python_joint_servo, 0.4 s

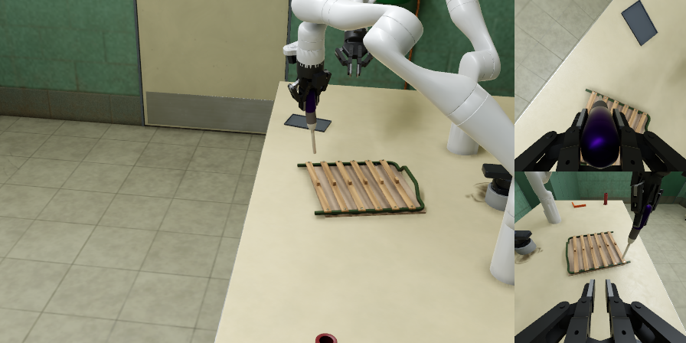R joints -65 43 -48 99 -22 73 121, 437 -338 249, 0 83 -56, 100 0 0, 15. L joints 15 56 -55 51 32 77 -1, 568 -95 229, -2 -28 -96, -78 -59 20, 36. Camera 543 1535 884, 9 -87 -48, -99 -12 3
right.servo_j([-1.127, 0.756, -0.832, 1.725, -0.388, 1.276, 2.108])
right.gripper.move(0.015)
left.servo_j([0.255, 0.977, -0.966, 0.890, 0.559, 1.338, -0.024])
left.gripper.move(0.036)

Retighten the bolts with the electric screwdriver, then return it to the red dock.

right.servo_j([-1.128, 0.755, -0.833, 1.725, -0.388, 1.276, 2.108])
left.servo_j([0.372, 0.916, -0.866, 0.980, 0.674, 1.271, -0.143])
left.gripper.move(0.000)
